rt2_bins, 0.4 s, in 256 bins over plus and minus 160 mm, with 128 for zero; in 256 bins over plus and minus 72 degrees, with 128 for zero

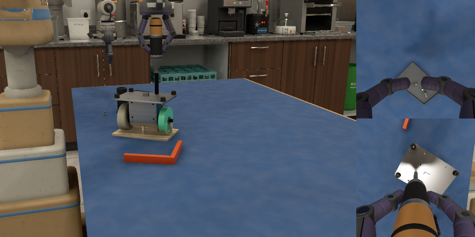R 419 -341 1027, 0 1 -100, -99 13 0, 30, tips 0 -23 146, 0 23 146. L 345 227 910, 0 0 -100, 1 100 0, 14, tips 0 15 130, 0 -15 131. Base. Camera 149 -1477 1139, 27 92 -27, 96 -29 0

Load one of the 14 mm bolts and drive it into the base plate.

0 128 128 128 128 128 128 226 128 128 128 128 128 128 128 128 128 128 128 128 227 128 128 128 128 128 128 128 128 128
